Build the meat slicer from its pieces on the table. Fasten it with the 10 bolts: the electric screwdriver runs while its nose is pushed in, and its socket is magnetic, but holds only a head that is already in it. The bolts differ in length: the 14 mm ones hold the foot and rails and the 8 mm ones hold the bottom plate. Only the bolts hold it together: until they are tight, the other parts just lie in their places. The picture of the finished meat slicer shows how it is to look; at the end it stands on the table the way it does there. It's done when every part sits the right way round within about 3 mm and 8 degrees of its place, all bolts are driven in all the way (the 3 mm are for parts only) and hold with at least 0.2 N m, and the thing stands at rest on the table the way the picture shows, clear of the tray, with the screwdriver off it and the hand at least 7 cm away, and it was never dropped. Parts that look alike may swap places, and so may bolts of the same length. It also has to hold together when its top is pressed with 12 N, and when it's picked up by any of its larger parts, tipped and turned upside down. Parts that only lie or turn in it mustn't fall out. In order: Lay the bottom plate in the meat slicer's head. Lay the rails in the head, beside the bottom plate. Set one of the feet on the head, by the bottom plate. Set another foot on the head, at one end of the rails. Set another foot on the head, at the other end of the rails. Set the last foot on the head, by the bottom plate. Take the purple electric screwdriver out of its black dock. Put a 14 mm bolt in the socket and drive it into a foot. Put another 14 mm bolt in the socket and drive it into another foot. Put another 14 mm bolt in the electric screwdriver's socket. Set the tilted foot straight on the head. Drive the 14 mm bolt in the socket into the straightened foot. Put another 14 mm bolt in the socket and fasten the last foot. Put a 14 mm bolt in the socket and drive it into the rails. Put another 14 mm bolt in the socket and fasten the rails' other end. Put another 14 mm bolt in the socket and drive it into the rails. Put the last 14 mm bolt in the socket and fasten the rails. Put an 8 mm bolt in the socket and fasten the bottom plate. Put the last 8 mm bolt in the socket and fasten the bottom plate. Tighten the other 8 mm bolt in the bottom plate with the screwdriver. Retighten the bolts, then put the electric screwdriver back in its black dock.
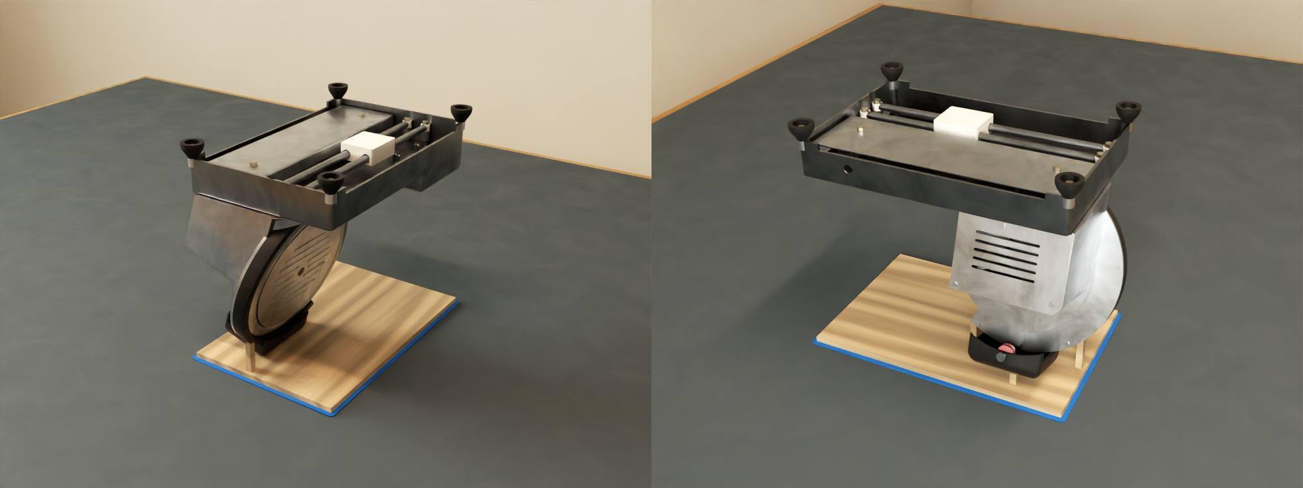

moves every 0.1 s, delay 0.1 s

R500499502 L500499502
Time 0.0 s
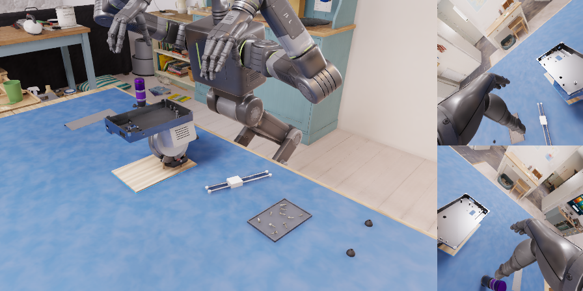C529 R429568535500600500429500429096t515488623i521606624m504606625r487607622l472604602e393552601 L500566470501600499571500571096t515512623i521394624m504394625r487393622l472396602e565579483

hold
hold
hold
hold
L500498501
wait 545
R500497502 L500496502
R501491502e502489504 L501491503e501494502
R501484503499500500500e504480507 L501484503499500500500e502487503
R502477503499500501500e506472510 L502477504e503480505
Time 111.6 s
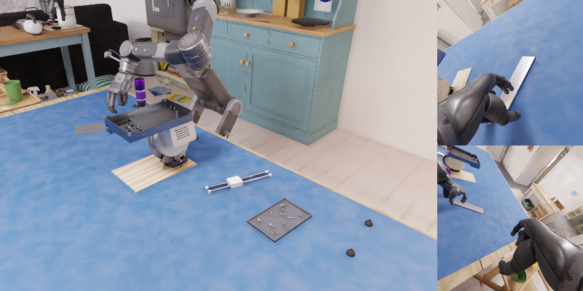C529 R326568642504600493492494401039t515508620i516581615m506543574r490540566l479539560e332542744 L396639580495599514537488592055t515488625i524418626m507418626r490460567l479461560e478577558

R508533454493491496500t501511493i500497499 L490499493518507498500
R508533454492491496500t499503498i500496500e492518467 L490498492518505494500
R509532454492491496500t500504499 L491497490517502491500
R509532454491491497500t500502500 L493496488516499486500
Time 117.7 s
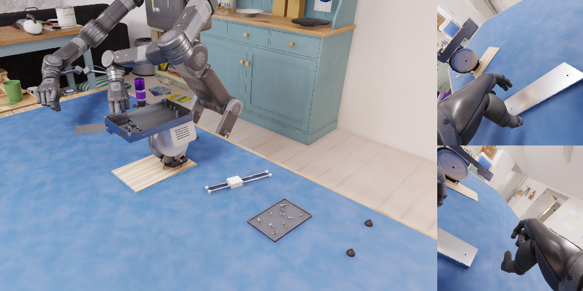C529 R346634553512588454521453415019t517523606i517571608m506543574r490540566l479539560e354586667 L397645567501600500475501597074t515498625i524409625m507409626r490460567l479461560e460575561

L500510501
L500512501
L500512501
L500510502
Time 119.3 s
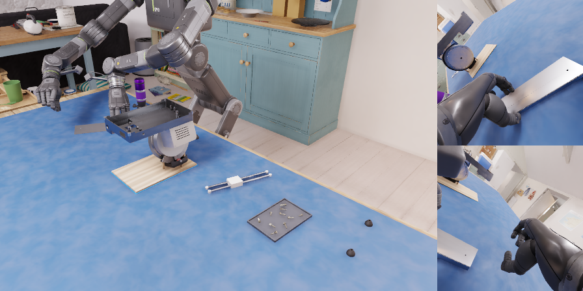C529 R346634553512588454521452415019t517523606i517571608m506543574r490540566l479539560e354586667 L397652567501600499475501597050t514489624i524424625m506423625r490460567l479461560e459578563

Lt501490500i499506500m500503499l501500497
Li500504499m500504499r500500497
Lt501489499i500506499m500506499r500500497l501499497
Lr500500497
Lr500500497l500500498
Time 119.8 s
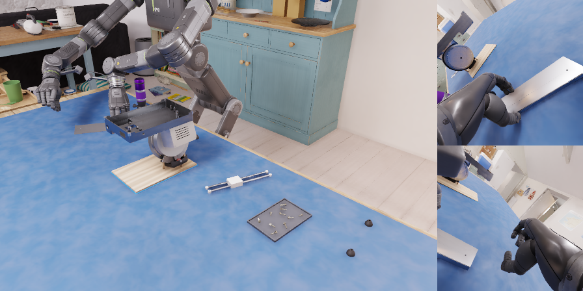C529 R346634553512588454521453415019t517523606i517571608m506543574r490540566l479539560e354586667 L397652567501600499475501597050t514489624i524425625m506423625r490460563l479460557e459578563

Lm500505499r500500497l500500498
Ll500500498
Lr500499497l500499498
Ll500499498
hold
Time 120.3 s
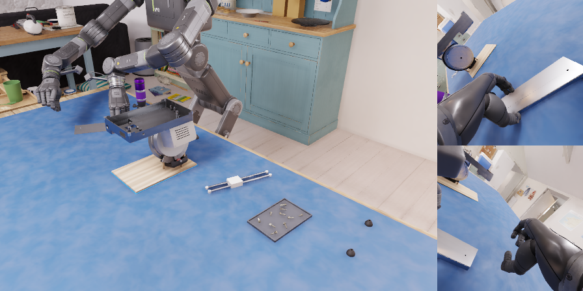C529 R346634553512588454521452415019t517523606i517571608m506543574r490540566l479539560e354586667 L397652567501600499475501597049t515489624i524425625m506423625r490459558l479459553e459578563

Lr499499499l500499499
Ll500499499
Lr499499499
Lr500499499
hold
hold
Lr500499500
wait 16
L502504501502501500500
L502503500503501500500
L502502500506500501500
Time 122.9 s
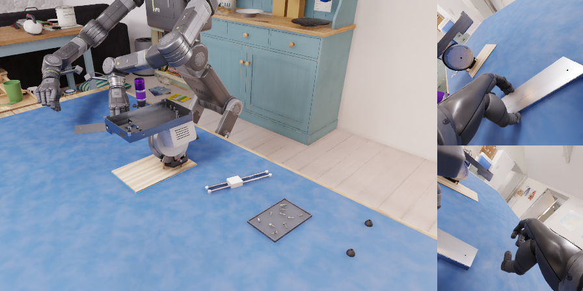C529 R346634553512588454521452415019t517523606i517571608m506543574r490540566l479539560e354586667 L397652567501600500476500597049t515489624i524426625m506423625r490457556l478458551e459578563

L502501499508500502500
L503500498511500502500
L503499498512500503500
R503499501 L503499497513500503500
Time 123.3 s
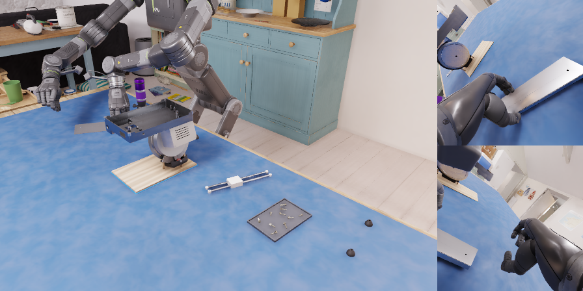C529 R346634553512588454521452415019t517523606i517571608m506543574r490540566l479539560e354586667 L397651567498600509476491597049t515489624i524426625m506423625r490457556l478458551e463577561

R506500503 L502499497514500503500
R511501505e495501509 L503498497514500503500e514494494
R516502508 L503498497514500503500
R522502510 L503499497513500503500
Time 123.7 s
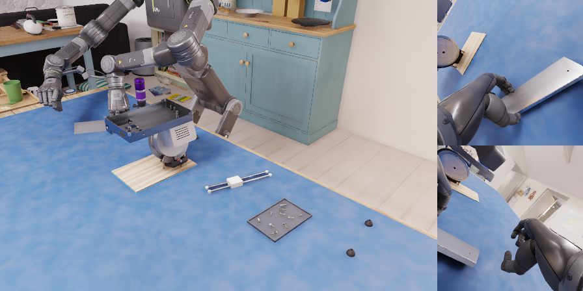C529 R349634553512588454521453415019t517523606i517571608m506543574r490540566l479539560e353586668 L397650566494596526476473593049t514489624i524426625m506423625r490457556l478458551e468575559

R527503512 L502499497513500503500
R530503513499501500500 L502499497513500503500t502488499
R530504513 L503499497514500503500
R530503513e488491509 L503499497514500503500
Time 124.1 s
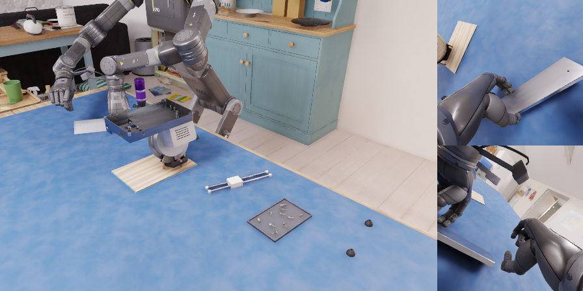C529 R358635557511588454521452415019t517523606i517571608m506543574r490540566l479539560e350588675 L397649565490590542478457587049t514489624i524426625m506424625r490457556l478458551e473574557

R530502513 L503499497513500503500
R531502513 L502499497512500503500
R532503514 L502499497511500503500
R528503513 L502500498508500502500t501489500m500502500
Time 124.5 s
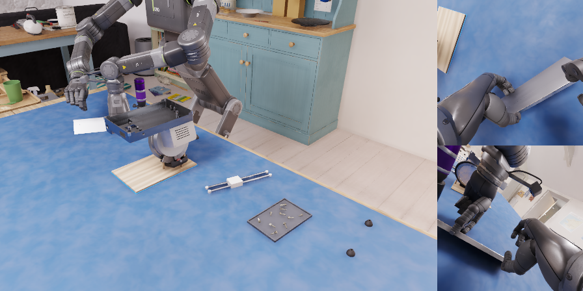C529 R370637562511588453521452415019t517523606i517571608m506543574r490540566l479539560e347586679 L398648564487581557480441578046t515488624i524427625m506427624r490457556l478458551e477573557

R523502510 L502500499505500501500
R517501507 L501501500503500501500
R512501505
R505500504
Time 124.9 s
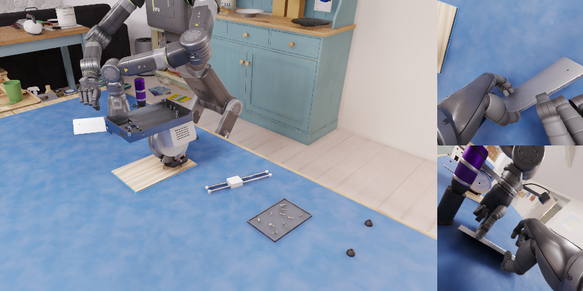C529 R380638566511588453521452415019t517523606i517571608m506543574r490540566l479539560e353596684 L398647563485576564482435573043t515487625i524429625m506429624r490457556l478458551e478574557

hold
L501501501
R500499501
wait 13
R500500500
R500501500
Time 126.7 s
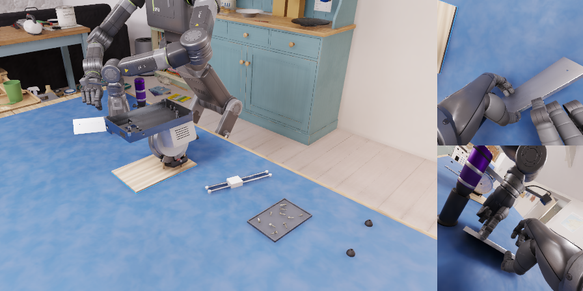C529 R381638567511588453521452415019t517523606i517571608m506543574r490540566l479539560e354597685 L398647563484575564482434573043t515487625i524429625m506429624r490457556l478458551e478574557

R501504499
R502507497
R502510495500500501500
R501512495
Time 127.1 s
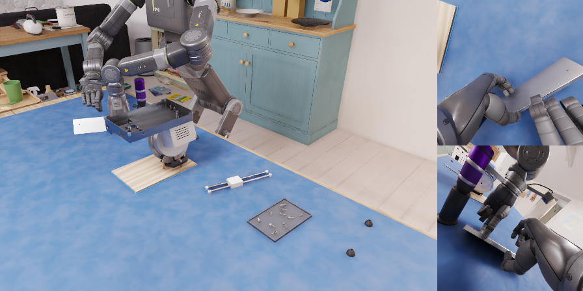C529 R381640566511588453521452415019t517523606i517571608m506543574r490540566l479539560e354597684 L398647563484575564482434573043t515487625i524429625m506429624r490457556l478458551e478574557

R501513495
R501511495500500500500
R502509495
R501507497
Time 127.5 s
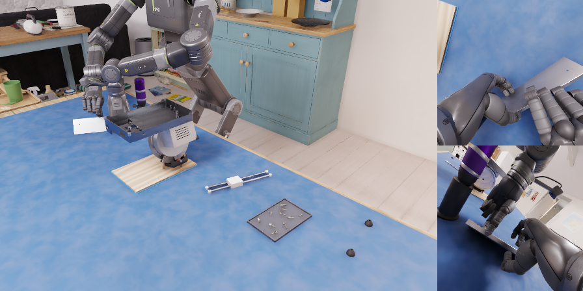C529 R382646564511588454521452415019t517523606i517571608m506543574r490540566l479539560e356597680 L398648563484575564482434573043t515487625i524429625m506429624r490457556l478458551e478574557

R501505498
R500503499
hold
R500500501
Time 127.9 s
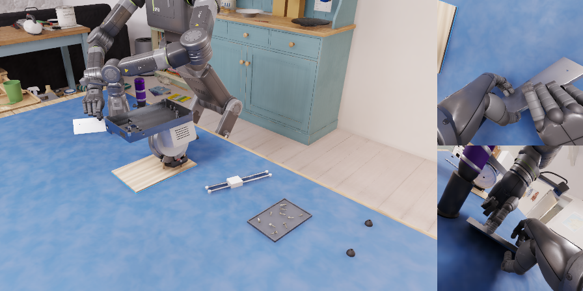C529 R382648562511588454521453415019t517523606i517571608m506543574r490540566l479539560e356596678 L398648563484575564482434573043t515487625i524429625m506429624r490457556l478458551e478574557

hold
Rt501504500i500496500
Rt501505500i500495500
Ri501495500
Ri500495500
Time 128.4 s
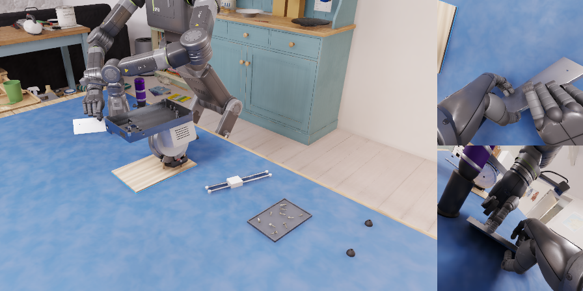C529 R382648562511588454521453415014t517526606i517568608m506543574r490540566l479539560e356596678 L398648563484575564482434573043t515487625i524429625m506429624r490457556l478458551e478574557

Rt500501500i501495500
Rt500501500i500495500
Rt500503500i501495500
Rt500504500i500495500
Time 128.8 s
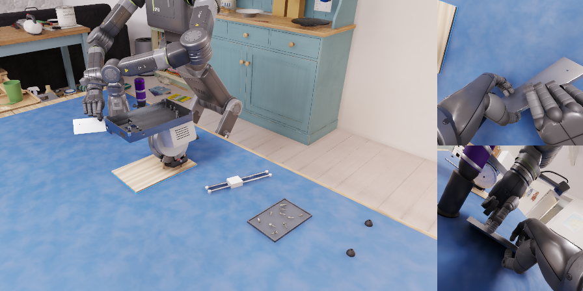C529 R382648562511588454521453415009t517529606i518562608m506543574r490540566l479539560e356596678 L398648563484575564482434573043t515487625i524429625m506429624r490457556l478458551e478574557

Rt500504500i501495500
Rt500504500i501495500
Rt500503500i501495500
Rt500503500i500495499
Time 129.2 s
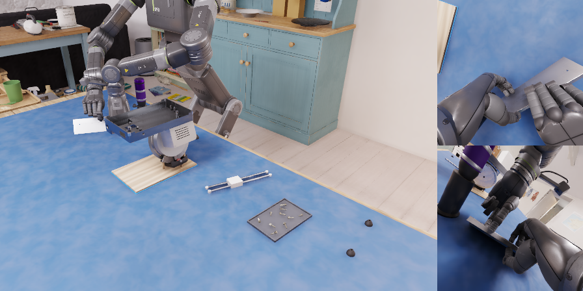C529 R382648562511588454521453415001t517533606i519556608m506543574r490540566l479539560e356596678 L398648563484575564482434573043t515487625i524429625m506429624r490457556l478458551e478574557

Rt500503500i500498500
R500499501t500504500i500500499
hold
Rt500505499
Rt500505500
hold
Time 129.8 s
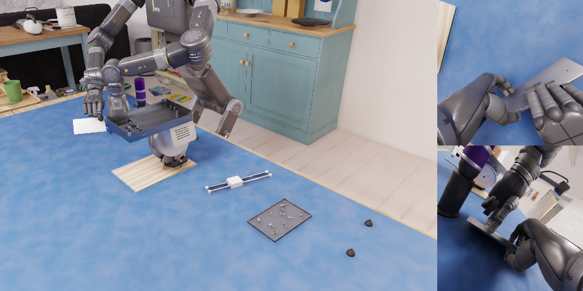C529 R382648562511588454521453415000t517539607i519555608m506544574r490540566l479539560e356596678 L398648563484575564482434573043t515487625i524429625m506429624r490457556l478458551e478574557

Rt501503497i501496498m500500499r500500499l500500499
Rt501507494i501491495m500500497r500500497l500500497
Rt502512491i503487492l501500497
Rm500500497r500500497
Rt502513492i503487492m500500497r500500497l501501497
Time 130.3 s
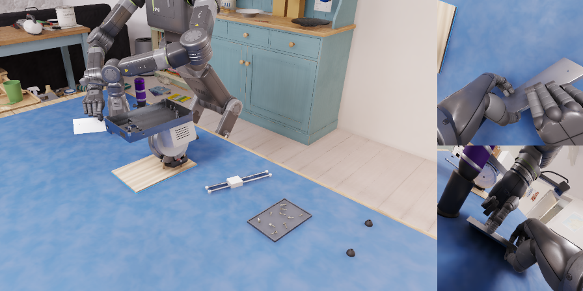C529 R382648562511588454521452415000t518541606i519553607m506544572r490540564l479539557e356596678 L398648563484575564482434573043t515487625i524430625m506429624r490457556l478458551e478574557

Rm500500497 L501501501500500499500t501490499
R500499502501500500500m500500497r500500497
Rm500500497r500500497l500500498
Rm500500497l500500498
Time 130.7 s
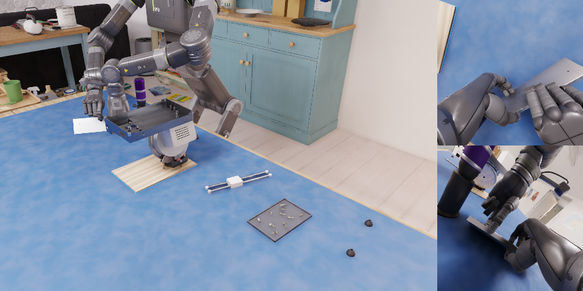C529 R382648562511588454521453414000t518541606i519553607m506544568r490540560l479540554e356596678 L398648563485575564482434573042t515487625i524430625m506429624r490457556l478458551e478574557

Rm500500497r500501497l500500498
Rm500500497l500501498
hold
Rm500501498r499501499l500501499
hold
Rr500501499
Rr500501499 Lm500499500
L502498501t501496500i500495501m500494501r500501502l501501502
L502496501t500504500i500486501m500486501r500501504l500501503
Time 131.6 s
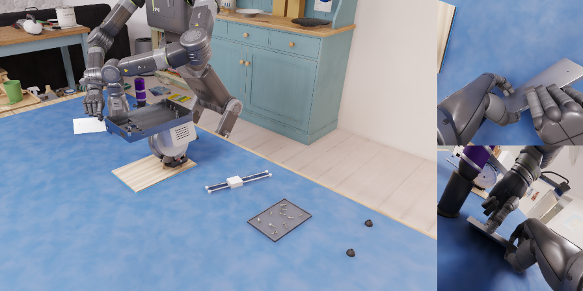C529 R382648562511588454521453414000t518541606i519553607m507545563r490542556l478541551e356596678 L398647563485575564482434573043t515487625i524430625m506429624r490457556l478458551e478574557

L501494500t500509500i500481501m500483501r500502508l501502507
L500493501t500510499m500486500r500501505l501502506
L500495501t500507500i500490500m500489500l500501504
L500497501t500503500i500492499m500493500r500500502l500500502
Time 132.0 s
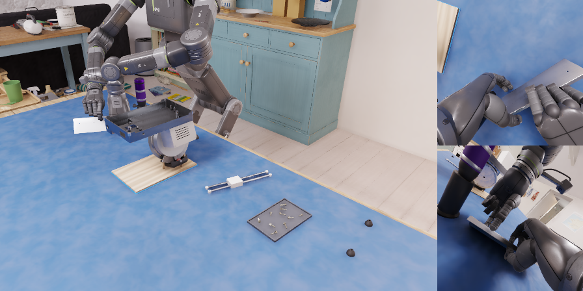C529 R383648562511588454521453414000t518541606i519553607m507545563r490543556l478541551e356596678 L398646563485575564482434573068t515495624i523414626m506411625r490459563l479461558e479573556

Ll500500501
Rt501512492 Li501494499r500500502
hold
L501500501i501496499m500498500r500501501
hold
Lm500499500
hold
